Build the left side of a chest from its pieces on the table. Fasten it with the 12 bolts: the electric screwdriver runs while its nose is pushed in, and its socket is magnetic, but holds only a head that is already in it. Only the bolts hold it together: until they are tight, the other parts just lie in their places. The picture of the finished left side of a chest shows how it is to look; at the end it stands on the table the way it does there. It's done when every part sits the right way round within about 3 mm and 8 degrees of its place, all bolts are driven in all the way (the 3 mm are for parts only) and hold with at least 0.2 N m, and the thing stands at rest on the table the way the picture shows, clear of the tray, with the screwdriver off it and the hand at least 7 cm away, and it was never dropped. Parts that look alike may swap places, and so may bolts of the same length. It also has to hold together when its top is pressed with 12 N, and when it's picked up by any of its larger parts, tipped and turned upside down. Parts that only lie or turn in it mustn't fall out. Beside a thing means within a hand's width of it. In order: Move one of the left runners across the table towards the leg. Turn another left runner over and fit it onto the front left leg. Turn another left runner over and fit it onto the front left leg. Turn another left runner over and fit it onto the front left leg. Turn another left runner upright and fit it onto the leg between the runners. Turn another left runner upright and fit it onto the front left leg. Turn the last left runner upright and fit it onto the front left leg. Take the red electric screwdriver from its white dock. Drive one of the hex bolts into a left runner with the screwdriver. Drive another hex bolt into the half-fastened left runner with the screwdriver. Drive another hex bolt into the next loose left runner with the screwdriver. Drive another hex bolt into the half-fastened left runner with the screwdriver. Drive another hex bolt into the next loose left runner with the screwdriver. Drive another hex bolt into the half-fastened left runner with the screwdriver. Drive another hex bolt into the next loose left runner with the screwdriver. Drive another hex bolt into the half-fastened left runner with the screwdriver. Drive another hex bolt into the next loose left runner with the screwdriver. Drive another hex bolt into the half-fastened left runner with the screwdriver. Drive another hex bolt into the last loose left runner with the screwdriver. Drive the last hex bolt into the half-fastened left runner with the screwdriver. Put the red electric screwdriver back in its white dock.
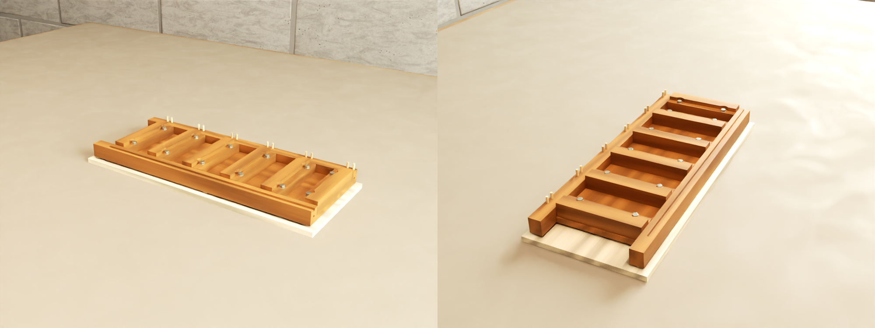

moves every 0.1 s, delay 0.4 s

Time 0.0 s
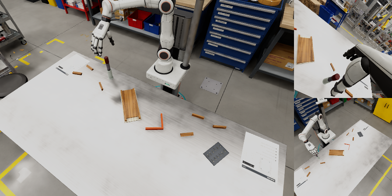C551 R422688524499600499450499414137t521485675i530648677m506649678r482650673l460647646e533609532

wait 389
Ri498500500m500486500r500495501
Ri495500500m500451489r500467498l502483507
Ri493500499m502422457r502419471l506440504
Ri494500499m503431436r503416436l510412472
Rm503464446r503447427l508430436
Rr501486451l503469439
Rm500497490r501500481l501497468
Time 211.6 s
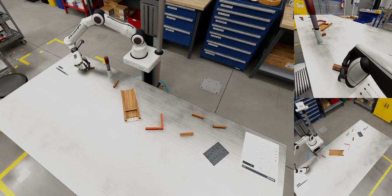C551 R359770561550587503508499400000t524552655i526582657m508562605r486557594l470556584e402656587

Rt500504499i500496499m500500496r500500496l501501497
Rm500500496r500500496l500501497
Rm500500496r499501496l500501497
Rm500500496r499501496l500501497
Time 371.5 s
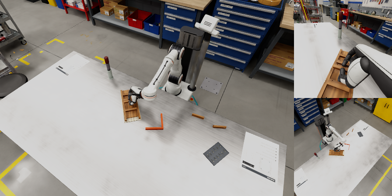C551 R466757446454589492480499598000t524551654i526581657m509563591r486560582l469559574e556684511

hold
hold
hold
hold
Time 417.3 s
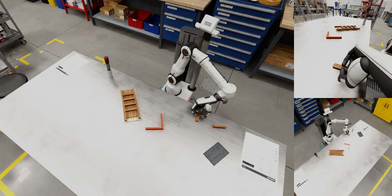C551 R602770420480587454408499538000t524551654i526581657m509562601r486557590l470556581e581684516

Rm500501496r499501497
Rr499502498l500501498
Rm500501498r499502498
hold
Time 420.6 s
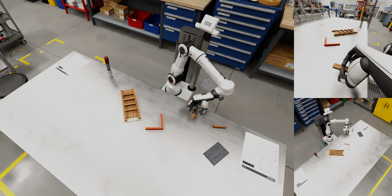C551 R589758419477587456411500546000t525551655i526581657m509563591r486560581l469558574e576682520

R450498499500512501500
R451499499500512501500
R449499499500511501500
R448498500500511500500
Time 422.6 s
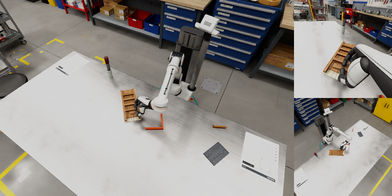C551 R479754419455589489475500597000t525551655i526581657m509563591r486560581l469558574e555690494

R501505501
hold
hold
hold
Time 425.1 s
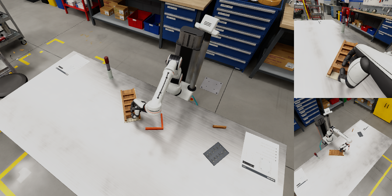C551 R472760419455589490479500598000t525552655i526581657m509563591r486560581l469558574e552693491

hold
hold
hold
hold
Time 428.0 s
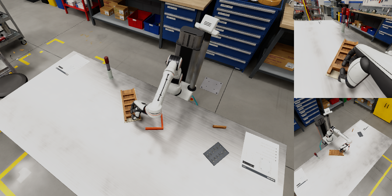C551 R472764419453588491479499598000t524552654i526581657m509563591r486560581l469558574e552693490

R500503502500501502500
R500504502
R500503501
hold
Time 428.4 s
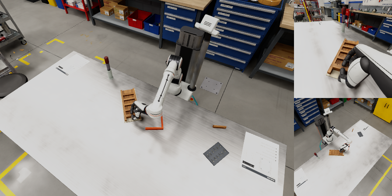C551 R472765419450586491479499598000t524552654i526581657m509563591r486560581l469558574e552693490

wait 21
Rt501505498
hold
hold
hold
hold
hold
hold
hold
Rt501503499i500497499
Rt500501500i500499500
R500501501t500499500i500501500
Rt500498500i500502500
hold
Rt500498500
Rt500499500i500502501
Rt500501500
Rt500501500i499503501
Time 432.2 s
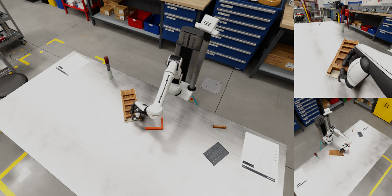C551 R472766419449585491480498598000t524551654i526581656m509563591r486560581l469558574e552693490

hold
Ri499503501
hold
Ri500503502
R500500502
hold
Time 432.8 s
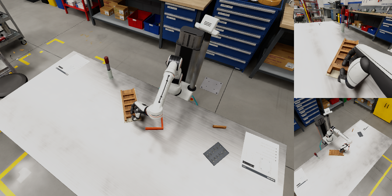C551 R472766419449585491480498598002t524550654i526582656m509563591r486560581l469558574e552693489

hold
Ri499503502
hold
hold
hold
hold
hold
hold
Ri499503502
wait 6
Ri500504503
hold
hold
hold
hold
hold
Ri499503502
hold
hold
hold
hold
Ri499503501
hold
hold
hold
Ri500502502
R500500501
R501493501
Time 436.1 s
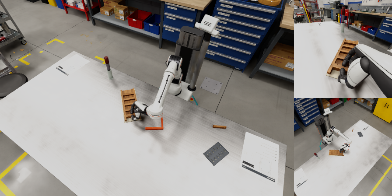C551 R472766419449585491480498598002t524550654i526584657m509563591r486560581l469558574e552693490

R502485501500499500500t500499500i500503502
R509478501499497500500t500493500i499507499m500499505r500499502l500499502
R517476500499495500500t499487501i498511498m500499508
R528482498499494501500t499483501i498515499m500500509r500498509l501498508
R536491497499492501500t495483510i497516510m500500508
R543496496499490501500t497485517i498517520m500500506l500500505
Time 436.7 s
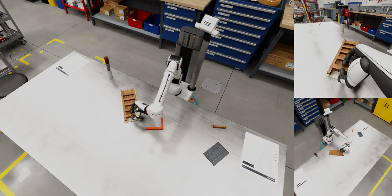C551 R472763419449585491480498598003t524550654i526586658m509563591r486560581l469558574e552693490

R550498497499489500500t499485518m500500504r500500503l500500503
R552499497500489500500t503481512i500514509m500500502r500500503
R553498498499489500500t501481506i500516503
R553498497499488500500t501483502i499520501m500500501r500499502l501499501
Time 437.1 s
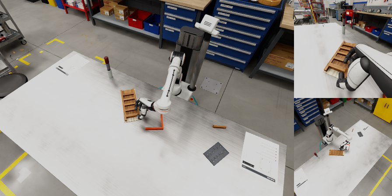C551 R484756418449585485470499595028t523533657i523602660m509562601r486558589l470556581e558689497

R551499496499488500500t500488500i500513500
R550500496499488500500t499493500
R549499497499488500500t499496500
R550498498499488500500
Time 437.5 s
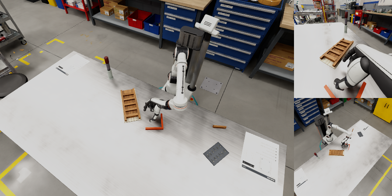C551 R507755415451584475454500589061t523510676i522622678m509562605r486558593l470556584e566685506

R552499497499488500500
R551499498499488499500
R551499499500488499500
R551499498499488500500
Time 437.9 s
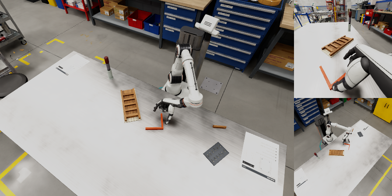C551 R530755412455582465439500579079t521498677i522635678m509562606r486557594l470555584e570683513

R550500496499488500500
R550501496499488499500
R550501496499488499500
R549502497499488500500
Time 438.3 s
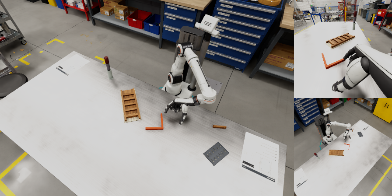C551 R553754410461582457426500567080t521497677i522635678m509562606r486557594l470555584e573683516

R550502497499487500500
R550500496499487500500
R551499494499488500500
R551498494499488499500
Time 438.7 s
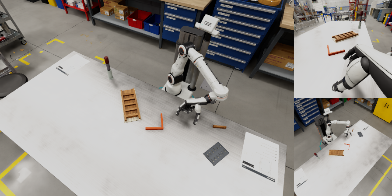C551 R579755408469580449414500551080t521497677i522635678m509562606r486557594l470555584e578683515

R550498494499487499500
R549498494499487500500
R550499494499487500500
R545499495499488500500
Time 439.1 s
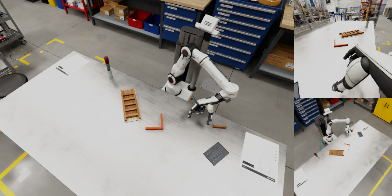C551 R600755406476579444407499537080t521497677i522635678m509562606r486557594l470555584e582684513

R538499496498490499500
R527501497498493499500
R517505498499495499500
R508506498
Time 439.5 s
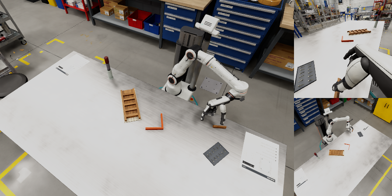C551 R623755403486579440402498519080t521497677i522635678m509562606r486557594l470555584e590687510

R503506499
R500503500500499500500
hold
hold
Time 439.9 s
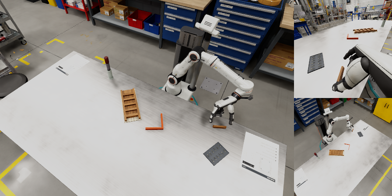C551 R636756402493577437400498509080t521497677i522635678m509562606r486557594l470555584e595689509

R499500500
hold
hold
hold
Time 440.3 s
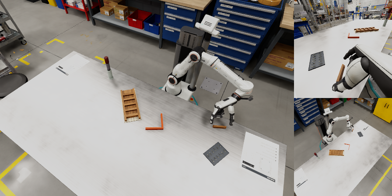C551 R637758401494577437400498508080t521497677i522635678m509562606r486557594l470555584e595689508

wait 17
R499502501
R499507501
R500512500
R500514500
R499514500
R499510500
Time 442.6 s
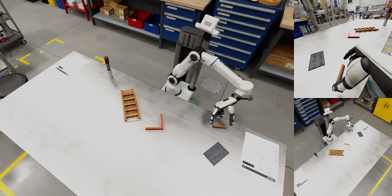C551 R637758401494578437400498508080t521497677i522635678m509562606r486557594l470555584e595689508

R499507500
R499505500
R499504500
hold
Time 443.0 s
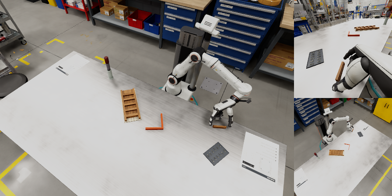C551 R637764401494577437400498508080t521497677i522635678m509562606r486557594l470555584e596689507

hold
hold
hold
Rt499501499i500496500
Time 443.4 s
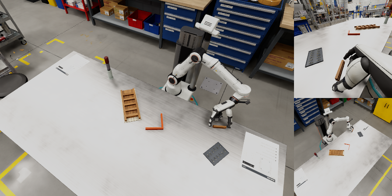C551 R637767401494577437400498508080t522497677i522635678m509562606r486557594l470555584e597690507

Rt499507499i500491500
Rt499512500i499486500
R499500501t499514500i499486500
Rt499514500i500487499
Rt499512500i500494500
Rt499502500i500498500
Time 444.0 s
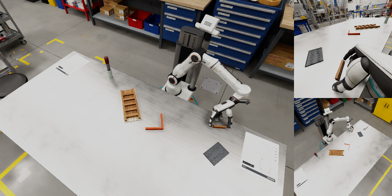C551 R637767401494577437400498508074t522500676i522628678m509562606r486557594l470555584e597690507

Rt499507501i501493501m500500497r500501498l500501498
Rt499513500i501486500m500499495r500500496l500500496
Rt499516500i501484500r500500496l501500496
Rt499517499i501484499m500500495r500500496l501501496
Ri501484499m500500495r500500496l501501496
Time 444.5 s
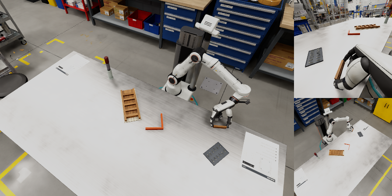C551 R637767401494577437400498508059t522510676i521619677m509562606r486557594l470555584e597690507

Rr500500496
Rm500500496r500501496l500501497
Rm500500496r500501496l500501497
Rm500500496r500501496l500501497
